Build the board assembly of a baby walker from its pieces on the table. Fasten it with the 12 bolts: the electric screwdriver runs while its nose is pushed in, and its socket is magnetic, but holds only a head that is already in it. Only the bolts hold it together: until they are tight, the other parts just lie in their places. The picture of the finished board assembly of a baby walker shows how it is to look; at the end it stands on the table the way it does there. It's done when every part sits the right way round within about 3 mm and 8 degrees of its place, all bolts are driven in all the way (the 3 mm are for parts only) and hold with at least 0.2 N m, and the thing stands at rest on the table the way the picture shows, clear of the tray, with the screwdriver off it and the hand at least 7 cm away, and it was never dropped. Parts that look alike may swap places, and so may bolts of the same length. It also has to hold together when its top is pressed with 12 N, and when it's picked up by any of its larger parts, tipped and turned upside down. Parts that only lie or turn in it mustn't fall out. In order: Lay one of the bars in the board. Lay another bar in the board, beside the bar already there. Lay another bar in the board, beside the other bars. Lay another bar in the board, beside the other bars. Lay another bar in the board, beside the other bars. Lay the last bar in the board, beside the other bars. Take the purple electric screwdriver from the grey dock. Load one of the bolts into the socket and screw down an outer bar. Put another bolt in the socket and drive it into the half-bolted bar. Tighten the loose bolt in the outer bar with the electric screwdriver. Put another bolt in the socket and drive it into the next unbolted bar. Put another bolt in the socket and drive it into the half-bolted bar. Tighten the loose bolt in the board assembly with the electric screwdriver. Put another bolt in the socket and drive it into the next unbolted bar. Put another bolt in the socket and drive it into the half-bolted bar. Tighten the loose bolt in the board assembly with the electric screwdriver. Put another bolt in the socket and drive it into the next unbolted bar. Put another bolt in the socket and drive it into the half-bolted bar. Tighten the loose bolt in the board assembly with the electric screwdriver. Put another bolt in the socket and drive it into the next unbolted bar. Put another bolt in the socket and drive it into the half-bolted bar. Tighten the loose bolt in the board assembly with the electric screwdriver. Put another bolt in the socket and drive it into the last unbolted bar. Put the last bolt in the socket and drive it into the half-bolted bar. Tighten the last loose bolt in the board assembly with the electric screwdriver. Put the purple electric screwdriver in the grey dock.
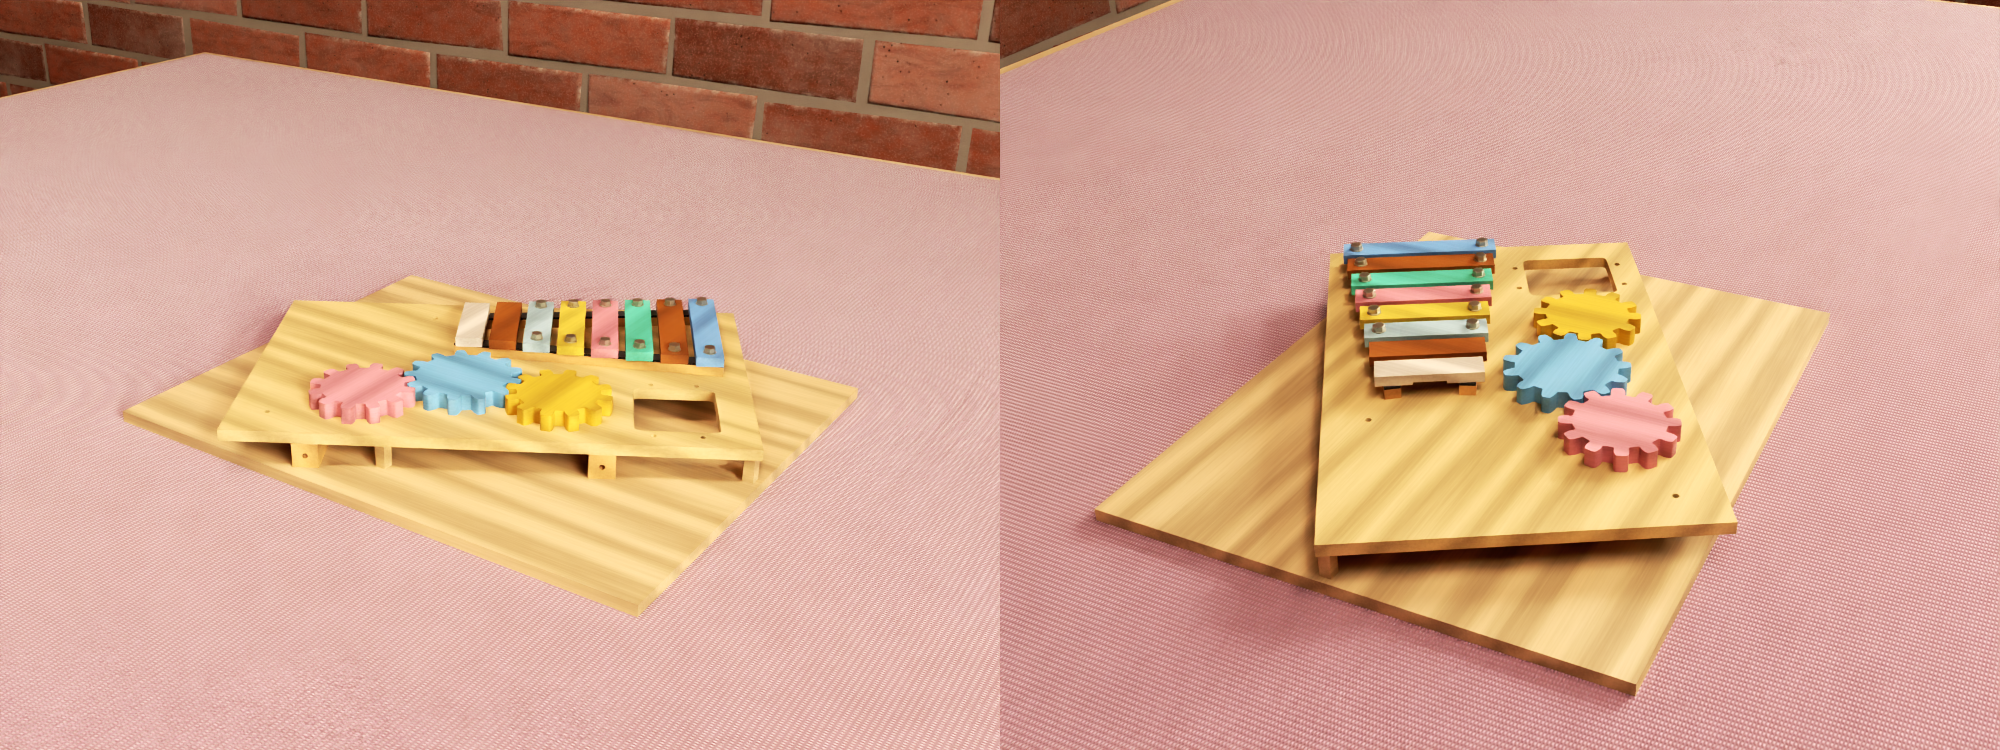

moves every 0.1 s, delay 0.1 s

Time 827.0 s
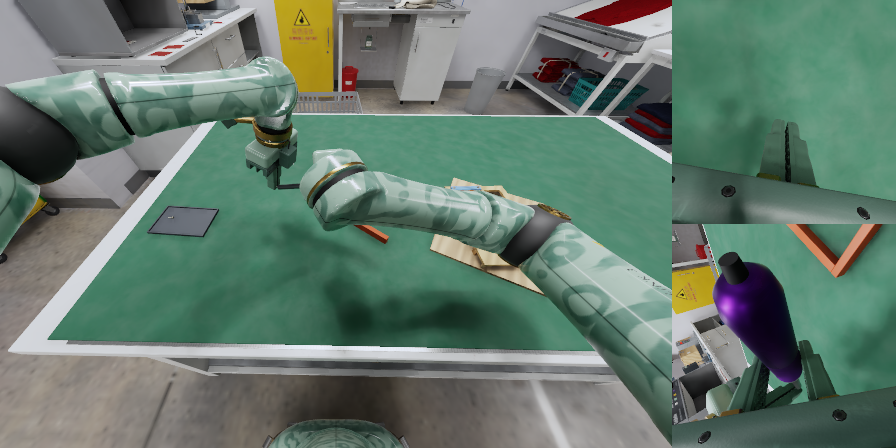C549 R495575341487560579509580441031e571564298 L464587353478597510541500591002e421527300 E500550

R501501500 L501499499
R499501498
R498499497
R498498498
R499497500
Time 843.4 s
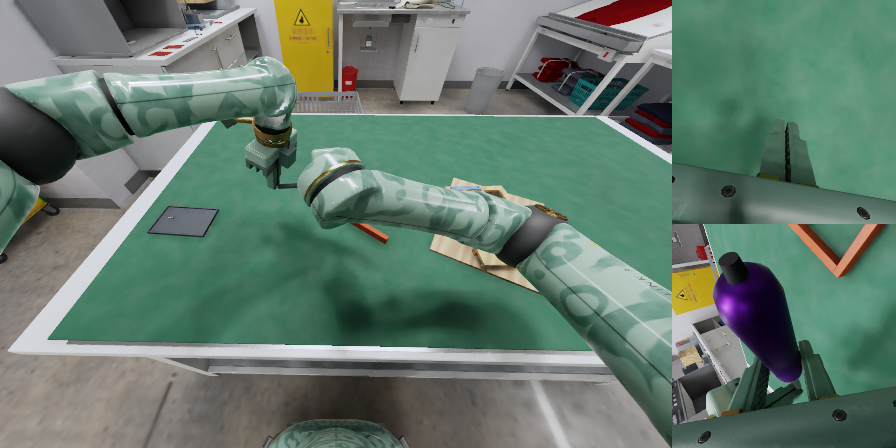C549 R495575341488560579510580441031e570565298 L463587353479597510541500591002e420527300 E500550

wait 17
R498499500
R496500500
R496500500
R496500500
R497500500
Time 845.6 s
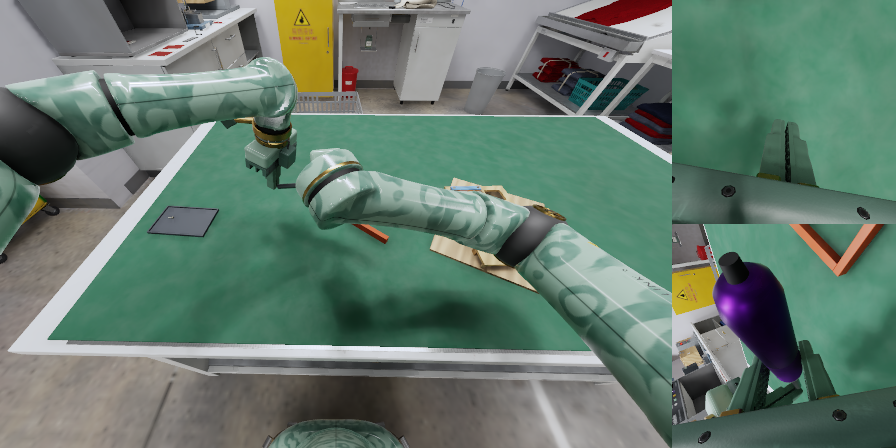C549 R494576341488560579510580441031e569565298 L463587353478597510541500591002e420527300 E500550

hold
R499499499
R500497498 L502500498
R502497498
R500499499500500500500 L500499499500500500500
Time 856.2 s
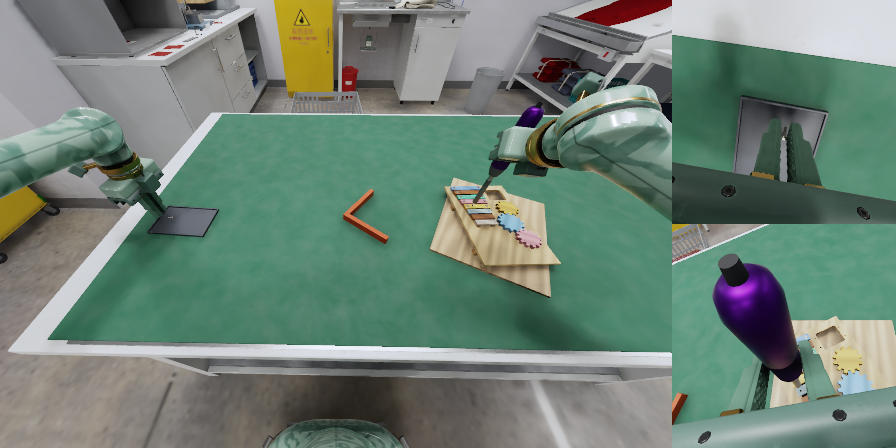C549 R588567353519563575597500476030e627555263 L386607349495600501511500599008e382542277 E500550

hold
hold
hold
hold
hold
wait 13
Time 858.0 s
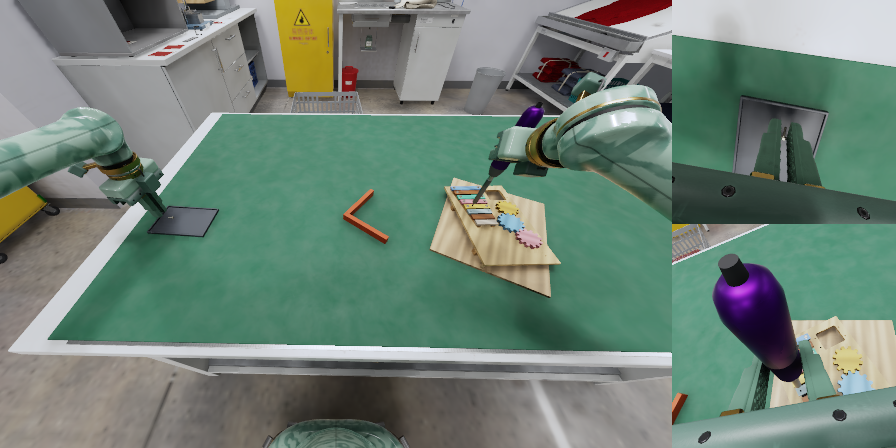C549 R588567353519563575597500476030e627555263 L386607349495600501511500599008e382542277 E500550

hold
hold
hold
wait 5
R500499497 L502504500500499499500
R499501494 L505511501500497499500
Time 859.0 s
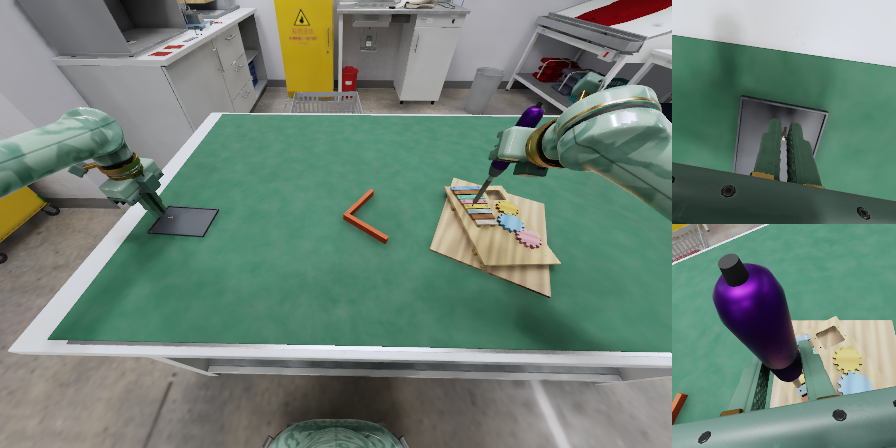C549 R588567352519563575597500476030e627554263 L386608349496600501511500599008e382542278 E500550

R499503494 L505514501500497500500
R500503496 L503511500
R500501498 L501506499
L500502499
hold
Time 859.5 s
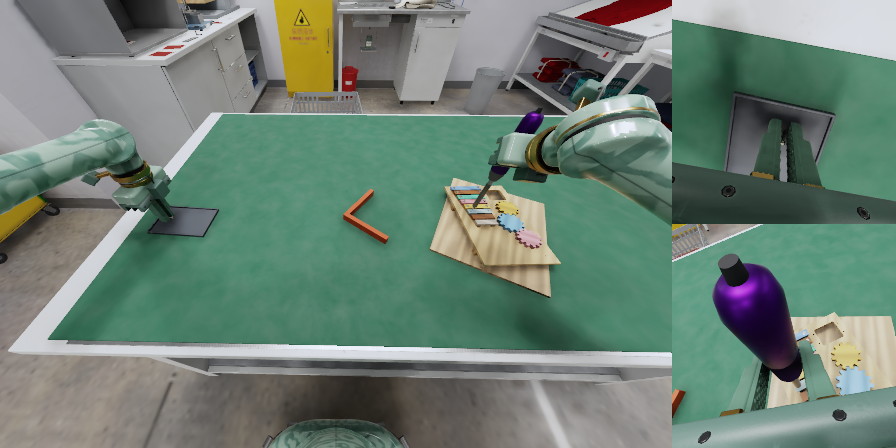C549 R588568351519563575597500476030e628555262 L388612350496600500508500600008e383544279 E500550

L500501500500500500497
hold
L500501499500500500497
hold
hold
hold
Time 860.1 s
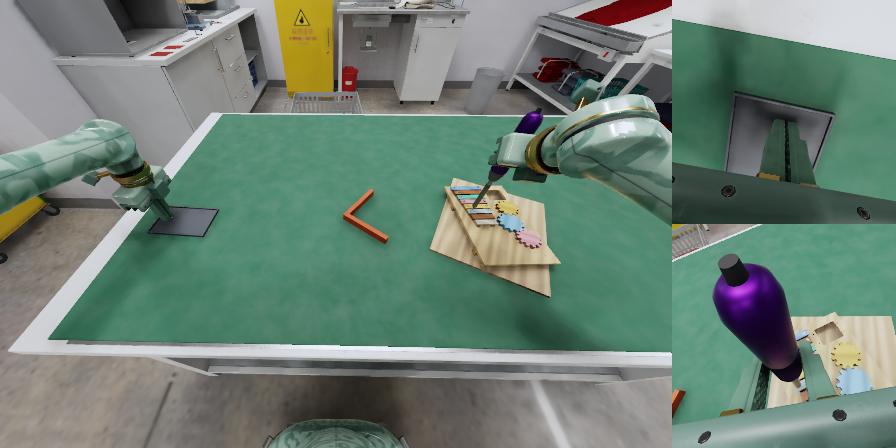C549 R588568351519563575597500476030e628555262 L388612350496600500508500600002e383545279 E500550

hold
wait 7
R500499499
R500501499
R500502499
R501501499
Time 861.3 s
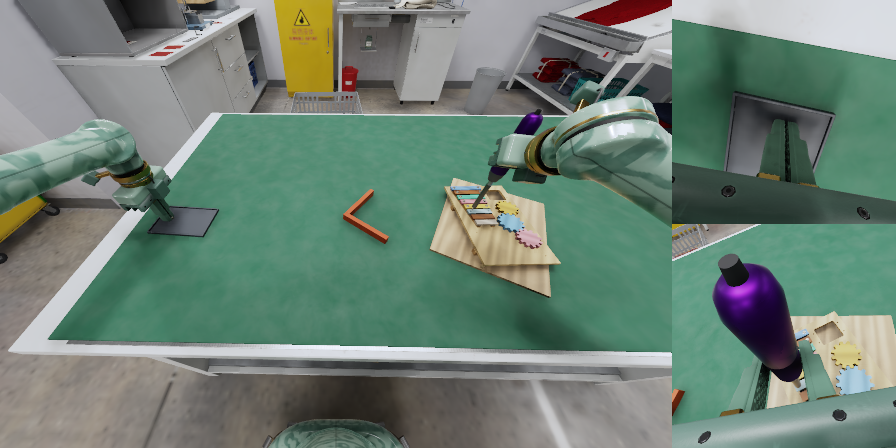C549 R588569351519563575597500476030e628555262 L388612350496600500508500600002e383545279 E500550

R500500500
hold
R498499500
hold
R499499498
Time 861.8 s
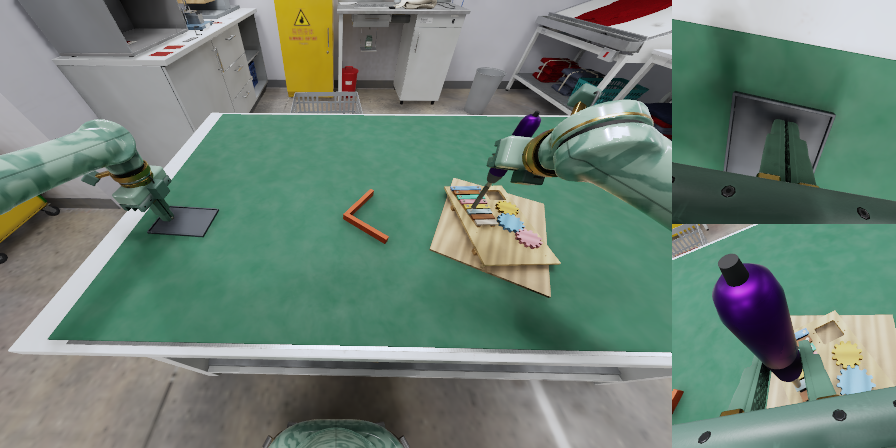C549 R588570351519563575597500476030e628555262 L388612350496600500508500600002e383545279 E500550

R500499498
R502499499
R501499500
hold
R499499500
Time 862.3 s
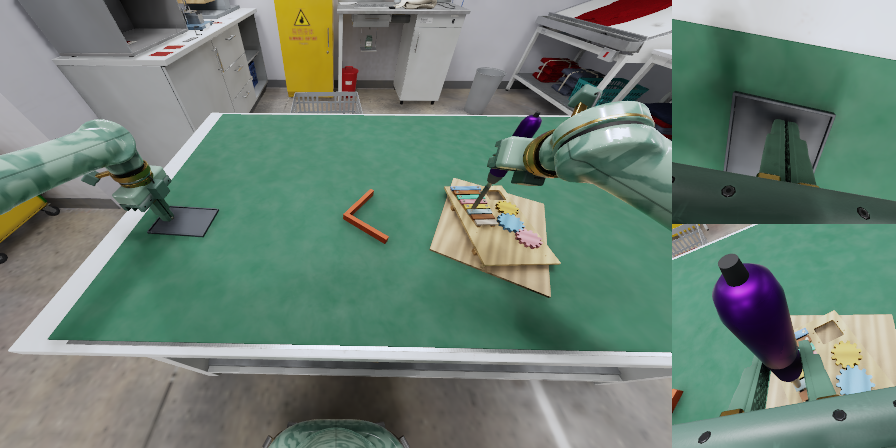C549 R588570351519563575597500476030e628555262 L388612350496600500508500600002e383545279 E500550

R499499499
hold
R500499499
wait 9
L499500500
R500500499 L500492499
R500501498 L501480499
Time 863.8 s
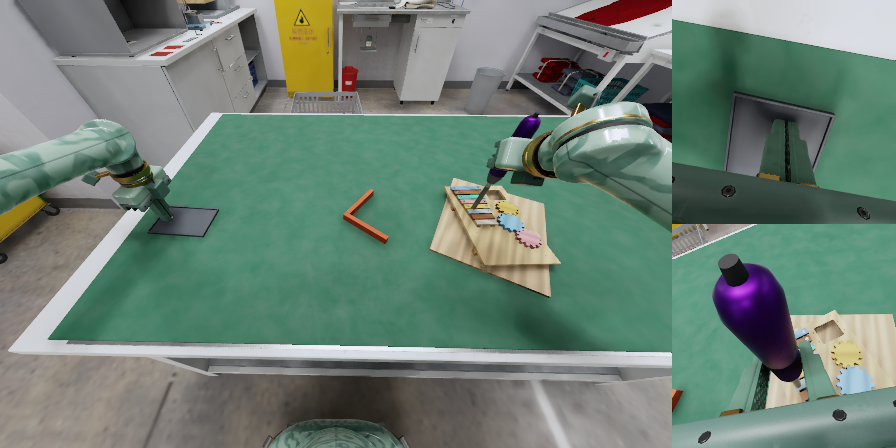C549 R588570351519563575597500476030e628555261 L388611350496600500508500600002e383544278 E500550

R500501497 L511470500500501500500
R500501497 L525467502500503499500
R501501499 L536471502499505497500
R501500500 L543478502499506496500
R500499501 L547482502499506496500
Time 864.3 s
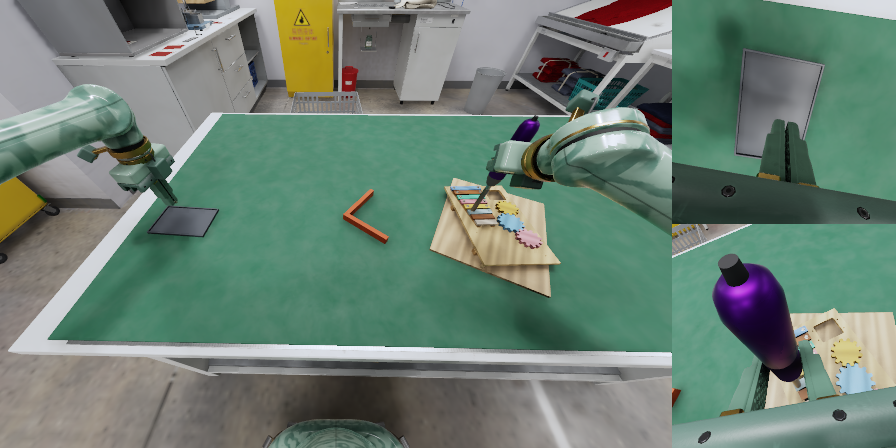C549 R588571351519563575597500476030e628556261 L402596351499600500515500599002e385538280 E500550

R498499501 L549484502499506496500
R498499498 L550488502499506496500
R499499496 L550490501499506496500
R500499496 L550490499499506496500
R501499498 L549491498500507496500e518492513
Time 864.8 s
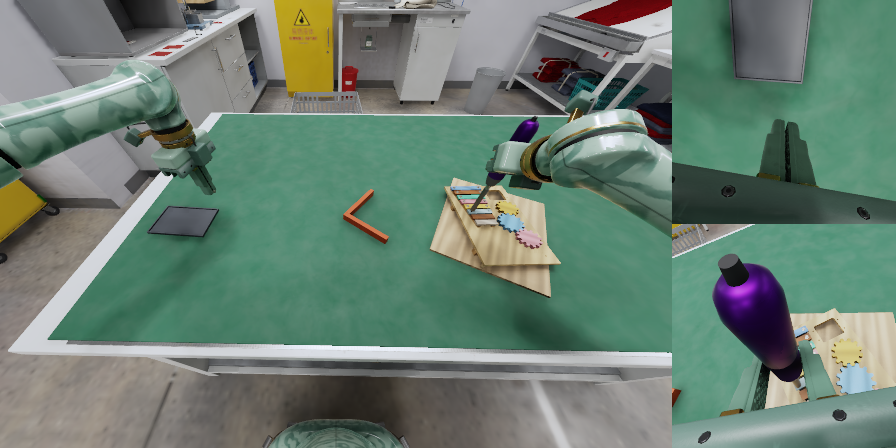C549 R588571350519563576597500476030e628556261 L427590352505600498525500597002e392535287 E500550

R501499500 L549493498499507496500
R500500501 L549495499499506496500
L549496501499506496500
L547496501499506496500
L538497501499505497500
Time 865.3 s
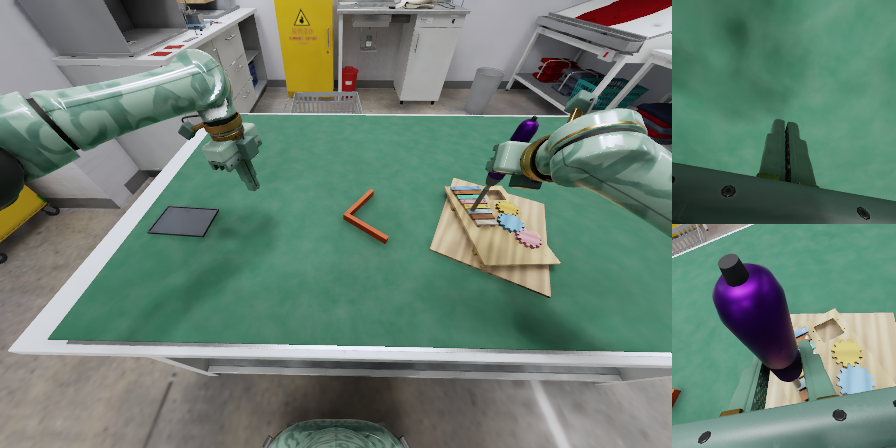C549 R588572351519563575597500476030e628556261 L457587352512599495538500593002e408533296 E500550

R500500499 L528498501500504498500
R500501499 L516499500500502498500
hold
R500502499
hold
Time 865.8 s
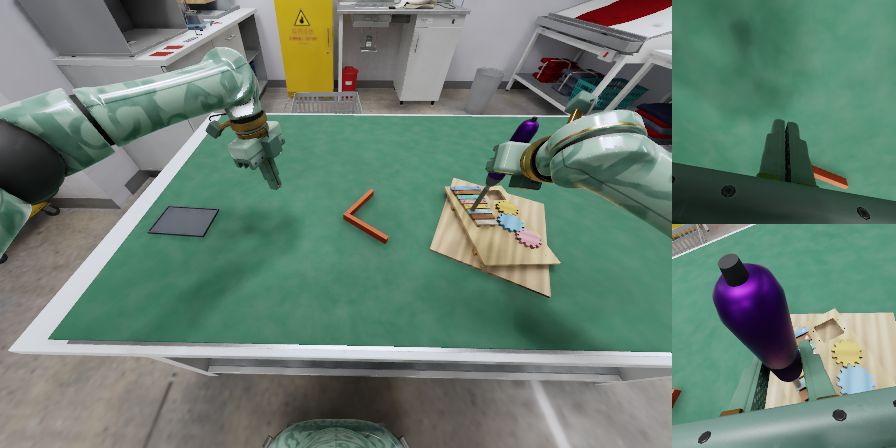C549 R588572351519563576597500476030e628556261 L465587352515599494541500591002e413533298 E500550

hold
hold
hold
R499502500
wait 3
R499502499
hold
R500503498
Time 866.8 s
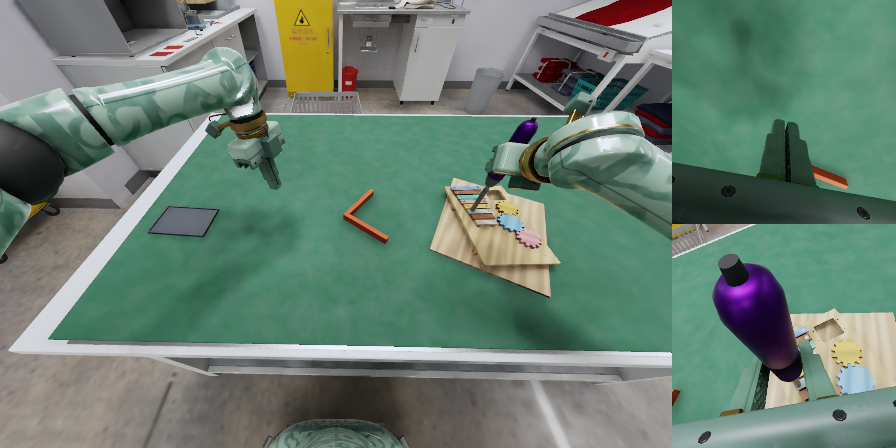C549 R588572351519562576597500476030e628556261 L465587352515599494541500591002e413533298 E500550

hold
hold
R499503499
hold
hold
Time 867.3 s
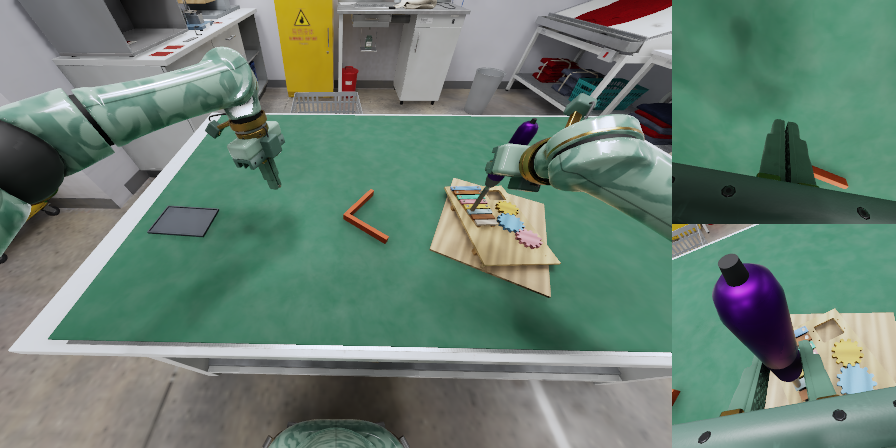C549 R588572351519562576597500476030e628556261 L465587352515599494541500591002e413533298 E500550

hold
hold
hold
hold
hold
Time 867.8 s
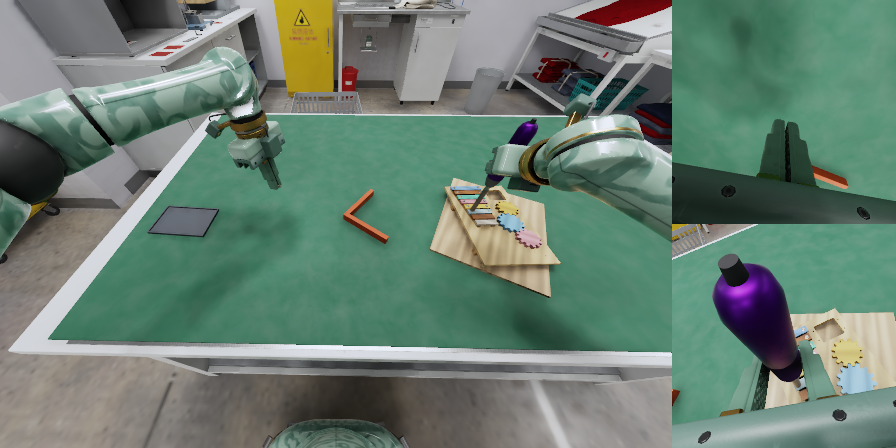C549 R588572351519562576597500476030e628556261 L465587352515599494541500591002e413533298 E500550

hold
hold
hold
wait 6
R500503499
hold
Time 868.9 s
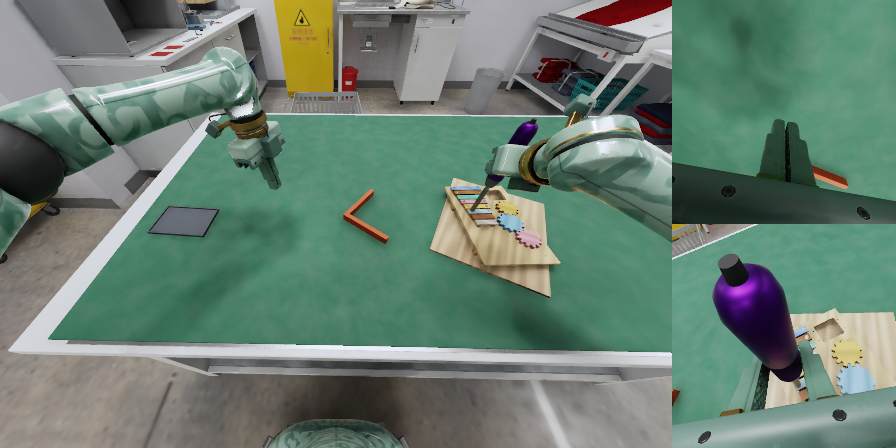C549 R588572351519562576597500476030e628556260 L465587352515599494541500591002e413533298 E500550

hold
hold
hold
R500503499
hold
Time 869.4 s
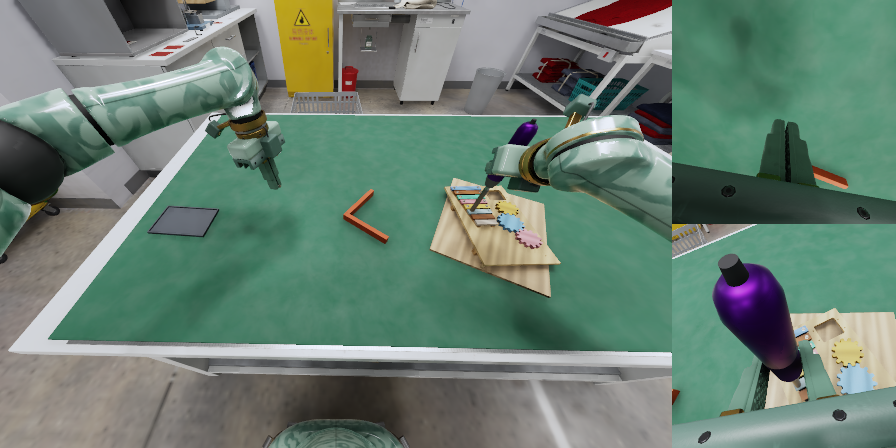C549 R588572351519562576597500476030e629556260 L465587352515599494541500591002e413533298 E500550

hold
R500503499
hold
hold
hold
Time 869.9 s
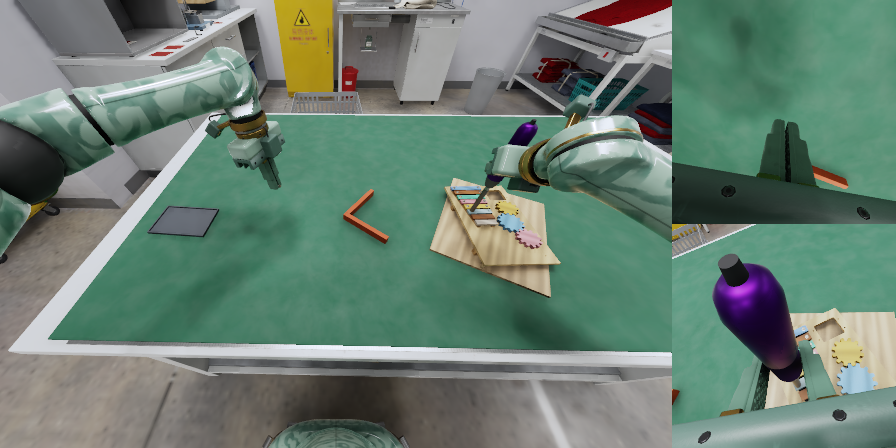C549 R588573351519562576597500476030e629556260 L465587352515599494541500591002e413533298 E500550

hold
hold
hold
hold
hold
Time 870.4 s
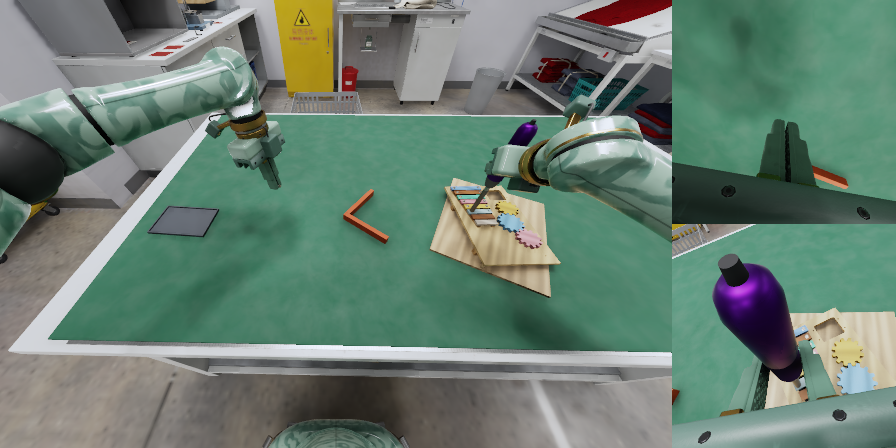C549 R588573351519562576597500476030e629556260 L465587352515599494541500591002e413533298 E500550

hold
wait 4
R499503499498499500500
R499502500499497500500
R499496500499496500500
R500485501
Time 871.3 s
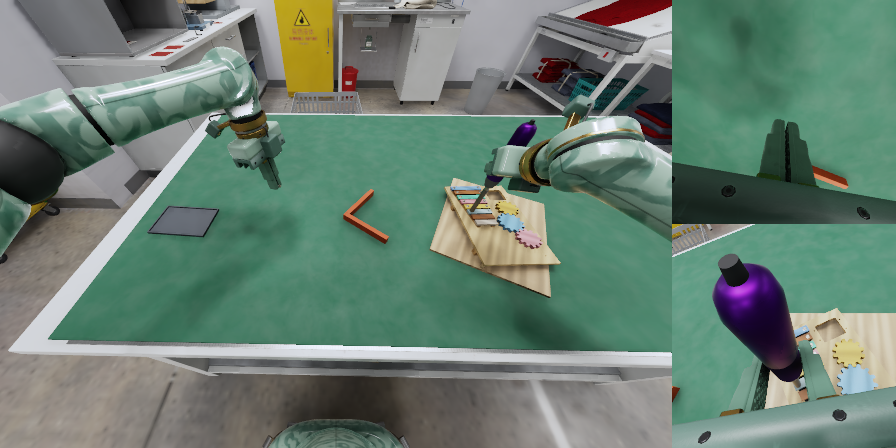C549 R588572351517562576598500479030e629556260 L465587352515599494541500591002e413533298 E500550

R500482501
R499487499
hold
hold
hold
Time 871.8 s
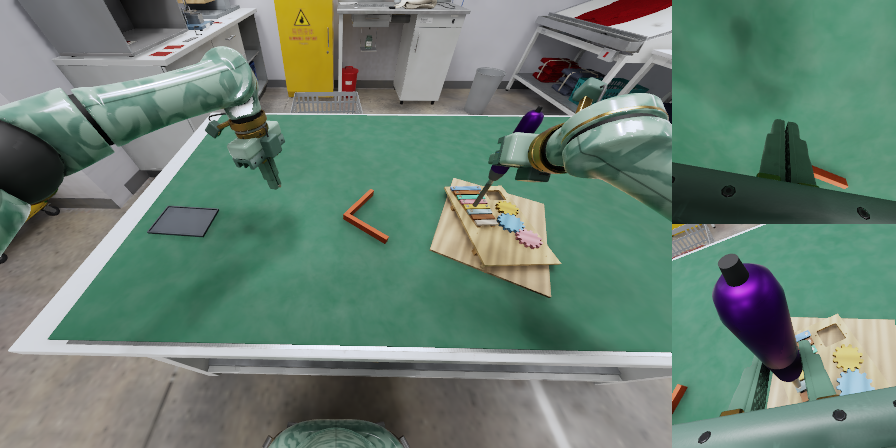C549 R588568351516563576598500480030e629554261 L465587352515599494541500591002e413533298 E500550

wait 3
R496495498499501502500
R489488496498503504500
R476486494497506509500
R459491492494511515500
R449496490493514519500
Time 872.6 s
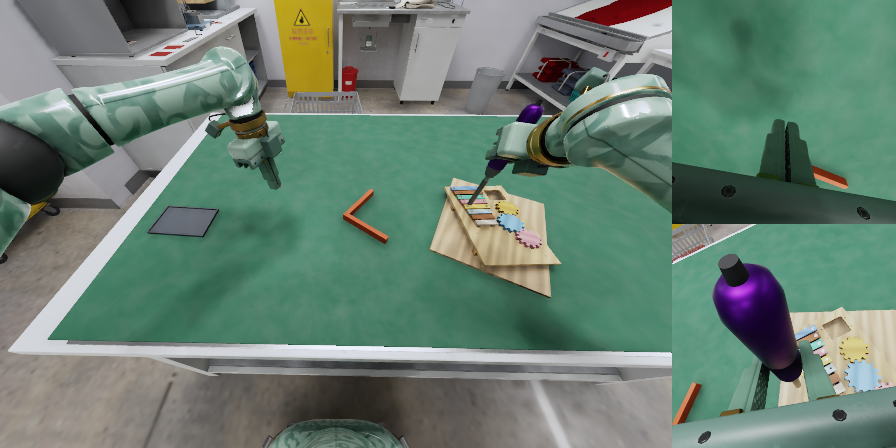C549 R580564349514568572596510472030e623553270 L465587352515599494541500591002e413533298 E500550

R446499488493514521500
R446501488495514522500
R447502489497514522500
R446503489499514522500
R445503490501514523500
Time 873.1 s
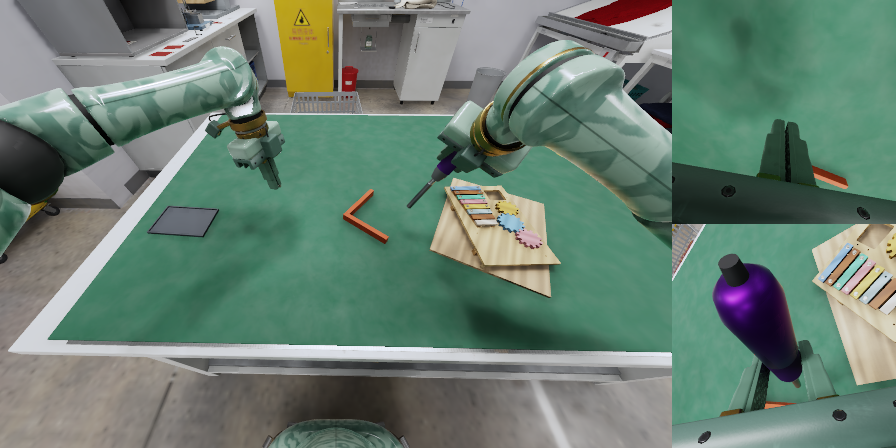C549 R551565344502578563574541447030e609551285 L465587352515599494541500591002e413533298 E500550

R446504491503514522500
R446506492504513522500e469515517
R447507492506513521500
R448507492508514521500
R450506493509513519500
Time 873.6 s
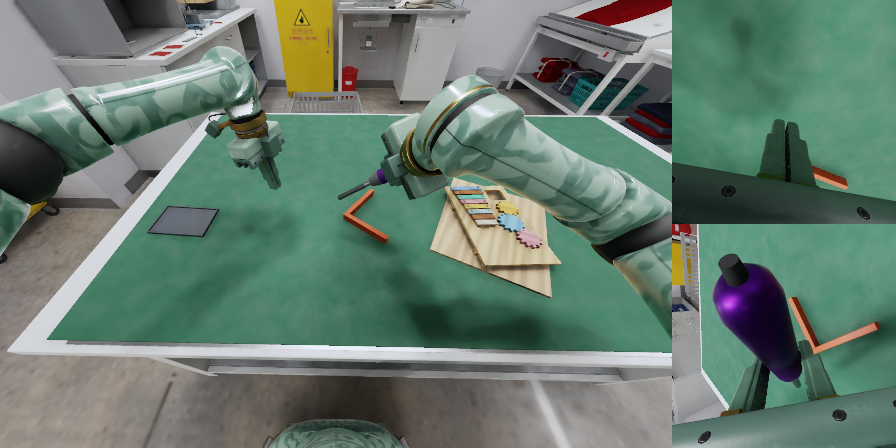C549 R521569339489571570535569436030e592558294 L465587352515599494541500591002e413533298 E500550

R453507495509511516500
R460508499506507511500
R470508503503503505500
R481505504
R493502502
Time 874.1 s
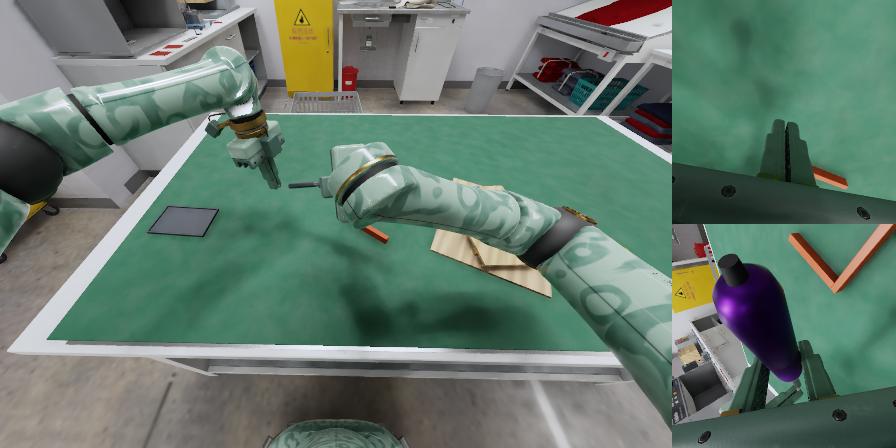C549 R500573339486560579509580441030e575565297 L465587352515599494541500591002e413533298 E500550

hold
hold
hold
hold
hold
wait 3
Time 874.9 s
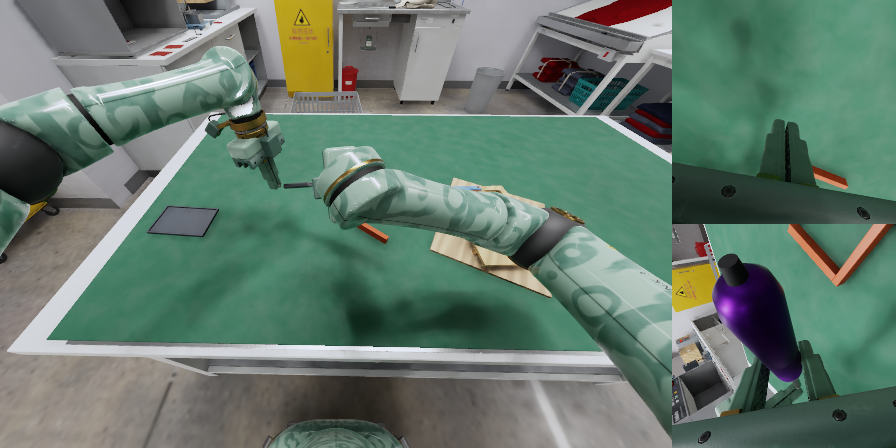C549 R499574340486560579510580441030e575565297 L465587352515599494541500591002e413533298 E500550

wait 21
R498499499
R494499501
R491499502
R492498501 L500498499
R495498501
R499499501
